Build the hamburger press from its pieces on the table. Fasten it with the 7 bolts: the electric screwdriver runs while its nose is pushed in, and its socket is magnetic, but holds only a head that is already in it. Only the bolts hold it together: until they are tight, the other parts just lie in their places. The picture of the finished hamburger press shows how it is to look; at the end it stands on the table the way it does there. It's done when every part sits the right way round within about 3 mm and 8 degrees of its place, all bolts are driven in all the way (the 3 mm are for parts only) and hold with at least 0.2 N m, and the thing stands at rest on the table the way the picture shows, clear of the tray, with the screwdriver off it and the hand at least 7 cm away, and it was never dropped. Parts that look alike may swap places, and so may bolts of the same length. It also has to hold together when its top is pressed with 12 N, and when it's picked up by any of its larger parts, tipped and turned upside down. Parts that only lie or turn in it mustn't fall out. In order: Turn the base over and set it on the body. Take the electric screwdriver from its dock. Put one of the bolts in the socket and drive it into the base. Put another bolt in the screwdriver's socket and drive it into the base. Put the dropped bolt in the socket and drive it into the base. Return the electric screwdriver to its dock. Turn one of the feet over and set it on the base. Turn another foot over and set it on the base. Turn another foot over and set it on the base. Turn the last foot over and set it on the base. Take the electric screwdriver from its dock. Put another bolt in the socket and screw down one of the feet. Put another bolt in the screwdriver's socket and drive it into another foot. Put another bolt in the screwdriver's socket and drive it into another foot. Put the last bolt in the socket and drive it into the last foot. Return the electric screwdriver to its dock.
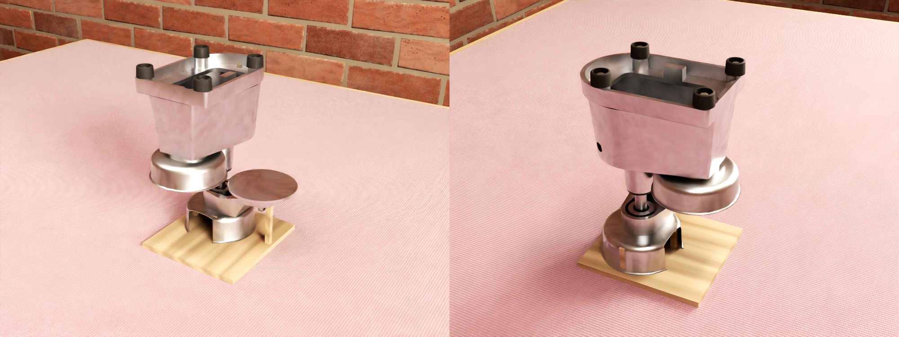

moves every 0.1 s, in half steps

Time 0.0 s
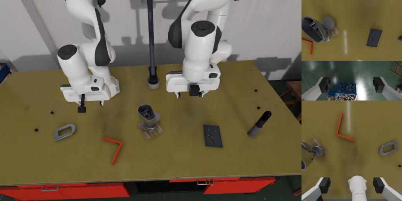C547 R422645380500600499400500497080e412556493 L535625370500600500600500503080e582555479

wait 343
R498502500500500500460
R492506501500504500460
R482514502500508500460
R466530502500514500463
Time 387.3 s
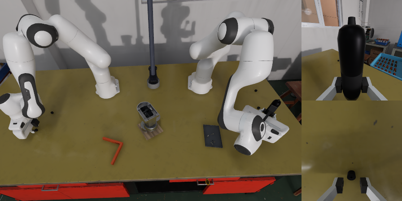C547 R303716393499600500500500600030e363578439 L642667379572501569569500428032e595581421

R500514500 L502560498
R500508500500500500470 L502566500
R500504500 L500564502
L500556502e512532479
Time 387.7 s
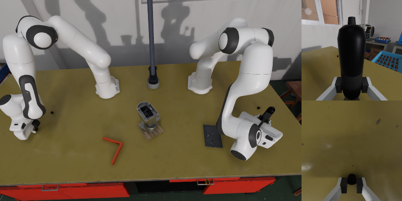C547 R303718393499600500500500600016e362579438 L643682379572500569569500428032e596589415

L500540500
L502526502
L502516500
L502514500
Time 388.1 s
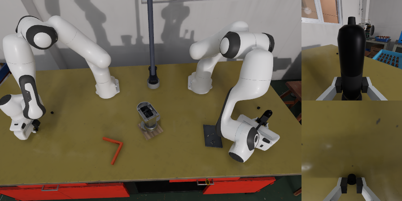C547 R303718393499600500500500600016e362580438 L643687379572501569569500428032e598593413

L500510500
L500506502500500500524
L502504502
L502502502
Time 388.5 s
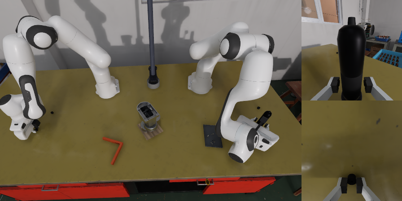C547 R303718393499600500500500600016e362580438 L643689379572501569569500428052e598594412

hold
hold
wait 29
R500496500 L496500498
R500492500 L493500493
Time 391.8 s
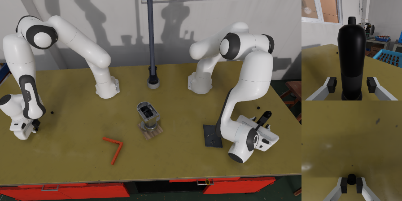C547 R303718393499600500500500600016e362579438 L642689379572501569569500428056e598594412

R506480499498500498500 L484500484
R516468498 L477498475
R532454498500500496500 L463498470498500502500
R554450500501500492500 L451496470496498504500
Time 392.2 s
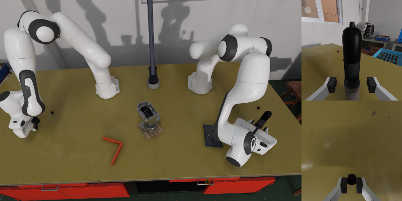C547 R308710393501600500500500600016e366575441 L636688374572502569569500428056e596596410

R572446502501500490500 L436490475489496509500
R584446501501498488500 L426482482480492516471
R591446498502498486500 L417474491474488521500
R595446498502500484500 L407468500469486527500
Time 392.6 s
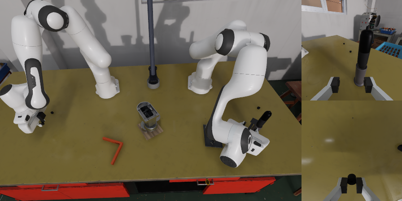C547 R326699393509600500500500600016e377565448 L620685371566521572574498432038e592591413

R597444501502500482500 L401466503466484531500
R597444501500500482500 L401464505466480533500
R595446500500500482500 L400464509466478535500
R597450497502498482500 L402462511466476535500e503438563
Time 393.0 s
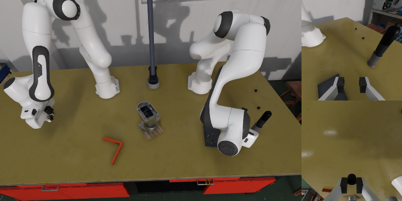C547 R345688393521598500500500600016e389558458 L599677372549551571582501443027e591578424

R597452495502498480500 L400462513468474537500
R599452497500498480500 L402464515470472537500
R599452497500500478500 L400462517472470539500
R601452497500500478500 L397462519473470541500
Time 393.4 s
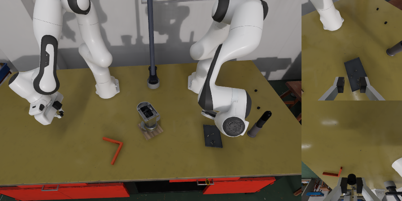C547 R366678392534594500500500600016e400555467 L579670375519574564590513458027e590567438

R601454497501498476500 L400460517473468541500
R599454497501498474500 L402460517475468544500
R599456497501498474500 L402460517479468544500
R601454497501498474500e533500532 L400462517481468546500
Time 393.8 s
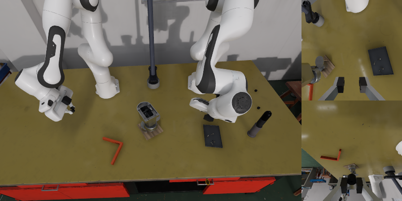C547 R384670392547588501499500600016e408554476 L560662378487584553591532472027e585559453

R601454495501500472500 L400462515481466546500
R599454493501500470500 L400462515483466546500
R600456491500500468500 L400460515487468549500
R602456491500498468500 L400460513488470551500
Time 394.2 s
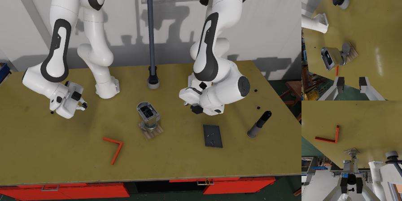C547 R404661391563578501499499600016e413555482 L539655382450578537581558487027e579556467

R604458491500498466500 L400462511488470551500
R604460489500500464500 L398464511490470551500
R604462489500500462500 L400464509494472554500
R605462493500500462500 L401464507494474554500
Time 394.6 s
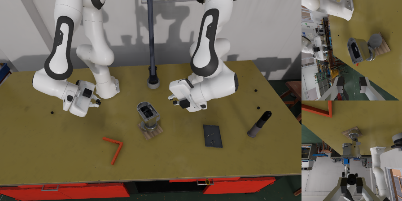C547 R429652389581558502498499600016e413555484 L515646384416552518552585497027e576555475

R605462493500500460500 L399464507496476554500
R603460493501500458500 L396464509496478554500
R601462493501500456500 L401466507498480552500
R602460491499500454500 L407470506499482550500
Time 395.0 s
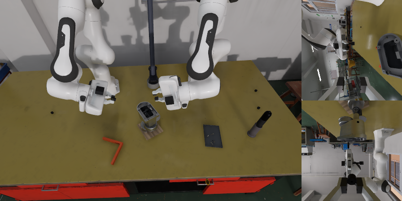C547 R450644388594533502498500600016e412555482 L494638386402518504518598500027e575555473

R600462491499500454500 L421478505500486540500
R597466493501502456500 L437488503501490528500
R585474495502502464500 L458492501500494516500
R569482497501500474500 L476498499499496508500
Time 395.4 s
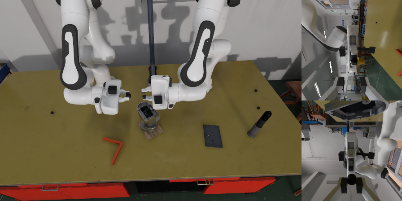C547 R469638386600506502498500600016e411555475 L482636386400500498500600500027e575556467

R546488499500500484500 L490500499
R526496499
R510500497
R502500498 L500500500
